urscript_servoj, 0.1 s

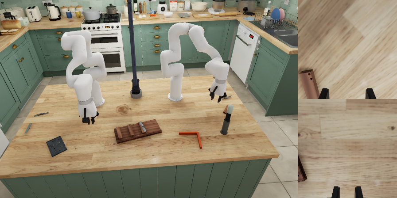R joints 20 -7 -14 135 -2 52 7, 470 -287 166, 0 1 -100, 0 -100 -1, 18. L joints -14 -19 -42 152 -19 45 -86, 252 602 112, -2 -1 -100, -72 -69 2, 44. Camera 1444 44 1028, -80 4 -60, 7 100 -3
servoj([0.3485, -0.1141, -0.2413, 2.3515, -0.0281, 0.9033, 0.1270]) # right
rq_move(203) # right
servoj([-0.2383, -0.3324, -0.7304, 2.6592, -0.3242, 0.7864, -1.5085]) # left
rq_move(129) # left

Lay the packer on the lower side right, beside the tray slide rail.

servoj([-0.3022, -0.3058, -0.7951, 2.6391, -0.3362, 0.7544, -1.5070]) # left
